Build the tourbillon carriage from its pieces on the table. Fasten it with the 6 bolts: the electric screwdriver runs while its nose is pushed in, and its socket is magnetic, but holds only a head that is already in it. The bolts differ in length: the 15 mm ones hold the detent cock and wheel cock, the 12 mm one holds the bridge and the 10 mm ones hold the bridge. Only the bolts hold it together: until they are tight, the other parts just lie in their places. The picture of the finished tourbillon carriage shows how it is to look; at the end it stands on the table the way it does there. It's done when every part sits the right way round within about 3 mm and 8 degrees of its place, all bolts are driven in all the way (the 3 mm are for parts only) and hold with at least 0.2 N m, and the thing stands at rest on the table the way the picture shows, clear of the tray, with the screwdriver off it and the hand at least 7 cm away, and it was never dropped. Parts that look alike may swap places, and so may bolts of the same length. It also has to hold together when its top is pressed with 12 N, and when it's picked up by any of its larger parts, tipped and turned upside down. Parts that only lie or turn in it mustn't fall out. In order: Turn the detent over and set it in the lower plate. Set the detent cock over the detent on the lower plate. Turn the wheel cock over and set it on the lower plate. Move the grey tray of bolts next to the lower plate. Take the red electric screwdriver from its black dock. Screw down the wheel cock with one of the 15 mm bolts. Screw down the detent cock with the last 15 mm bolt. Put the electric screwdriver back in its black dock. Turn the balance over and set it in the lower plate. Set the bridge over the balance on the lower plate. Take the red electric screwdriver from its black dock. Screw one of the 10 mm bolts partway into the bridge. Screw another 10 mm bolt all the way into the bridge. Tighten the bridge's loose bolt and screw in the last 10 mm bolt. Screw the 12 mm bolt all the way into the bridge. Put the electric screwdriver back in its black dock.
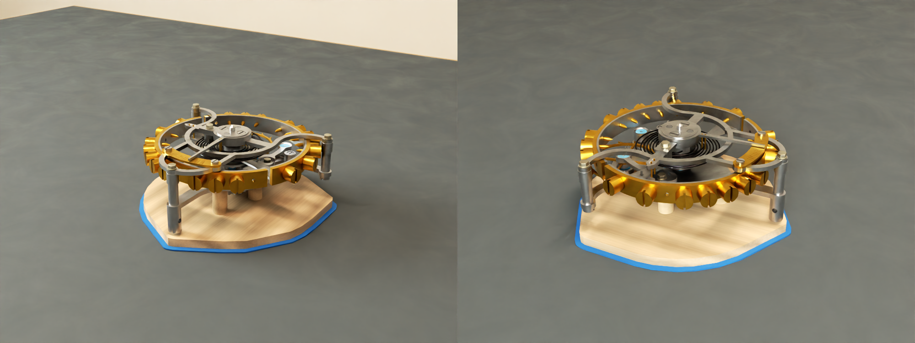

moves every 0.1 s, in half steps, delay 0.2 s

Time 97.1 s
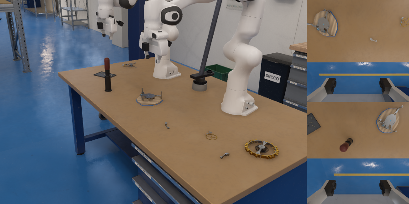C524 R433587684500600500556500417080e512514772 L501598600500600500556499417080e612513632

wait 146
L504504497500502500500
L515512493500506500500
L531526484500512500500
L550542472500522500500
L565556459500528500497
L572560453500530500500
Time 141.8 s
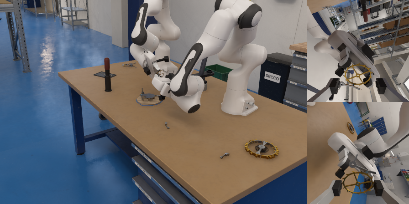C524 R511623626553532421480414453058e507523745 L515625621446469579425474439066e596534584

R466548545514470571500 L545528428470504471500
R465556548518460582500 L546530422455504460500
R463558550521454584500 L549536417448502453504
R461560550523450577500 L550536413443500450500
R463558548526446570500 L550538413443500450500
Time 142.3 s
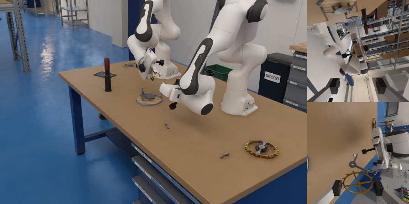C524 R502633639543566439540425447058e510521747 L526633603444502583419478446066e602525594

R464556546529442564500e513506483 L548534413443500450500
R466552543532440559500e524508479 L548532413446498452500
R468554543535438552500 L550530411444496452500
R468556545535438544500e520516468 L552534410441496450500
R473560538531448533500 L553534408439494449503
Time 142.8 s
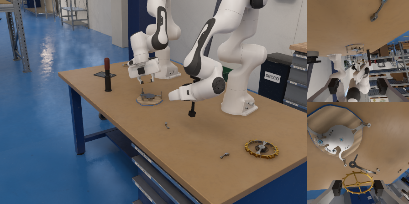C524 R493647651518595476593475472058e514523743 L539642580457560567413491452070e606518609

R482560524522466520500 L555532406439494451500
R493558514513484512500 L551528408440494453500
R497546505505494505500 L548526413441494457496
R502532500 L543526420443494460500
R500518500 L541524427448496465500
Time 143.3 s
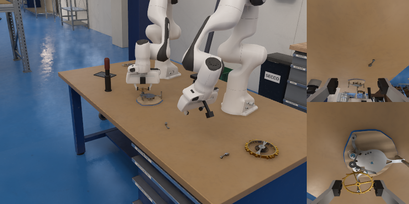C524 R488662658501600499600499502058e516529733 L554650556490596525414504448073e606517611

L540522433453496468500e481512475
L540522433453496470500
L539522431451496469500e459518478
L541522431451496469500
R500500500 L543522426449496467500
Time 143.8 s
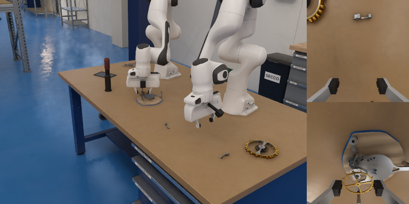C524 R488665658501600499600499502058e516530732 L565656537520597483419506442069e601521604

L549526419444494464504e428540474
L539534429449496469500
L527542450463500479497
L513546473479500488500
R500500500 L502544491
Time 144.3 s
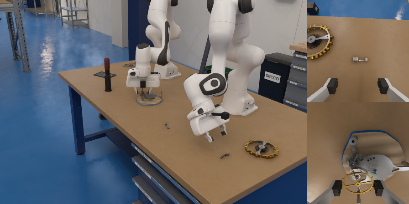C524 R488665658501600499600499502058e516530732 L575662520544574449423502436073e588528599

L498530498
L498514500
hold
hold
hold
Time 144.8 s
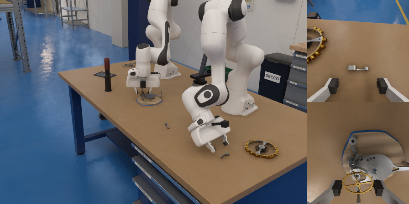C524 R488665658501600499600499502058e516530732 L577671517547567443423500436070e579536594

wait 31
R500502498
R497506494
R497510494502500500500
R497510496
R499508496
R499506496
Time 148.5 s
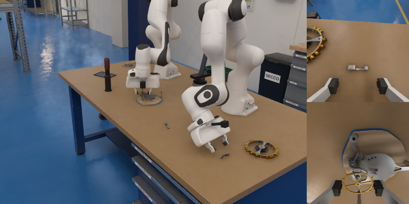C524 R488667657501600500600499502058e515532730 L577671517547567443423500436070e579536594

R500506500
R500506500
R500506502
R500508500
R500506500
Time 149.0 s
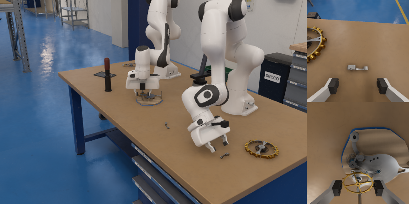C524 R487668657501600500600499502058e515533729 L577671517547567443423500436070e579536594

R500506500
hold
hold
hold
hold
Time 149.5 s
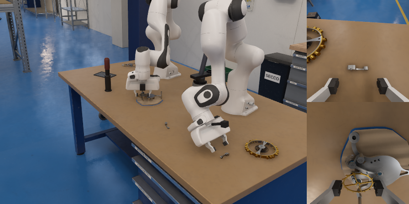C524 R487669657501600500600499502058e515533728 L577671517547567443423500436070e579536594

hold
Re471498506
hold
hold
R500502500
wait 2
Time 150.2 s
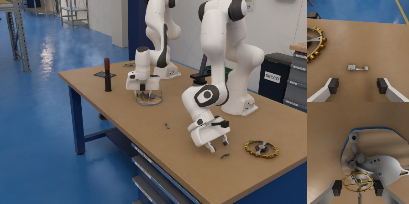C524 R487669657501600500600499502058e511533729 L577671517547567443423500436070e579536594

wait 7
R500500500500500500515
R500500500500500500508
hold
hold
hold
hold
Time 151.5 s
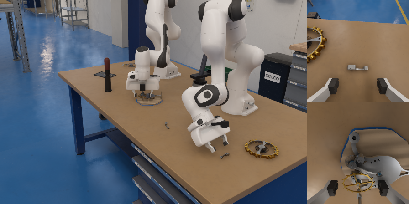C524 R487669657501600500600499502066e511533729 L577671517547567443423500436070e579536594

hold
hold
hold
hold
Re488500502
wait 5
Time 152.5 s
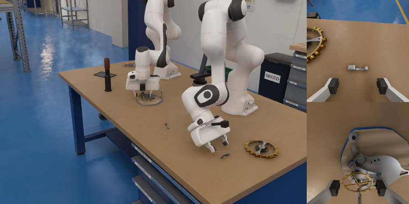C524 R487669657501600500600499502066e510533729 L577671517547567443423500436070e579536594

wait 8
R500494500
R500486500
R500482498
R500484500500500500492
R500490508
R499496516500500500492
